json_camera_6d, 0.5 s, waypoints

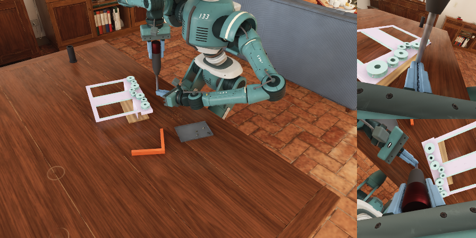R -92 -266 1103, -2 77 64, -97 15 -21, 38. L -87 -121 1214, -76 -22 61, 62 -49 61, 2. Base. Camera 1554, 2 -77 -64
{"right": {"position": [-0.092, -0.266, 1.103], "rotation": [0.260, 0.621, -0.739, -0.965, 0.152, -0.212], "gripper": 0.038}, "left": {"position": [-0.087, -0.121, 1.214], "rotation": [-0.165, -0.842, -0.513, 0.624, -0.492, 0.607], "gripper": 0.002}, "base": [0.000, 0.000, 0.000]}

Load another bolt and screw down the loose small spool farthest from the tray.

{"right": {"position": [-0.092, -0.267, 1.102], "rotation": [0.833, 0.368, -0.414, -0.553, 0.524, -0.648], "gripper": 0.028}, "left": {"position": [-0.087, -0.121, 1.214], "rotation": [-0.164, -0.843, -0.513, 0.625, -0.491, 0.607], "gripper": 0.000}, "base": [0.000, 0.000, 0.000]}
